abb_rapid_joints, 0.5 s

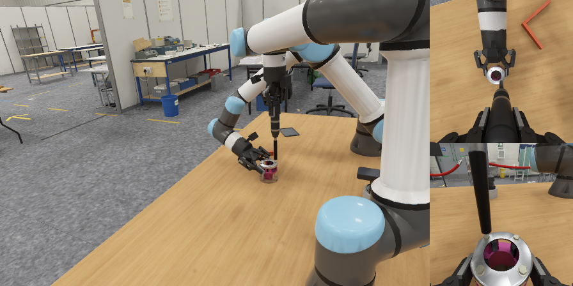R joints 21 41 88 67 59 15, 391 -21 51, -89 21 -41, 23 97 0, 68. L joints 42 5 94 100 90 27, 359 -32 282, -1 0 -100, -26 -97 1, 31. Camera 34 938 586, 48 -79 -38, -87 -49 -8
T_ROB_R: MoveAbsJ [20.5,41.1,87.8,67.2,59.2,15.4], vmax, fine, tool0;
T_ROB_R: g_MoveTo 67.5;
T_ROB_L: MoveAbsJ [42.1,5.1,94.4,99.5,89.8,27.2], vmax, fine, tool0;
T_ROB_L: g_MoveTo 31.4;

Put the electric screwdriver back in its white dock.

T_ROB_R: g_MoveTo 85.4;
T_ROB_L: MoveAbsJ [37.6,-1.3,94.0,92.8,89.8,23.2], vmax, fine, tool0;
T_ROB_L: g_MoveTo 1.0;
